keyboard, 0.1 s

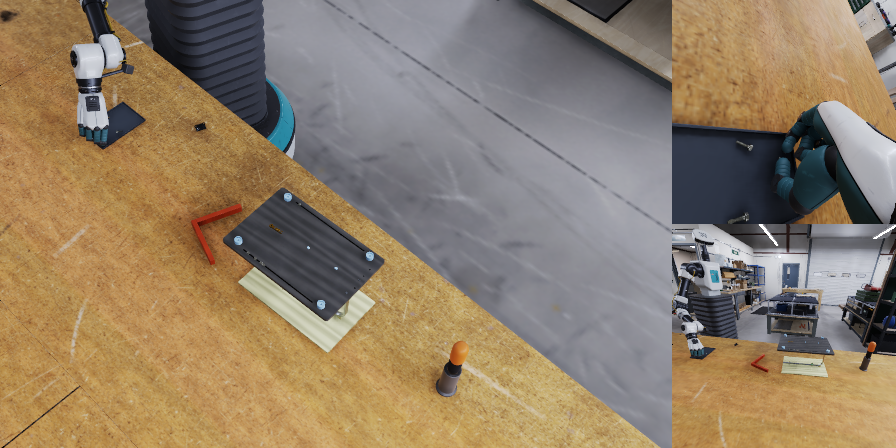R -550 1702 1465, -12 99 -7, 27 -3 -96, 0, tips 17 36 106, 19 58 108, 6 43 74, -10 41 66, -21 39 59. Base. Camera 1703, 4 81 58, 100 -5 0

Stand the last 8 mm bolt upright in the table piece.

-
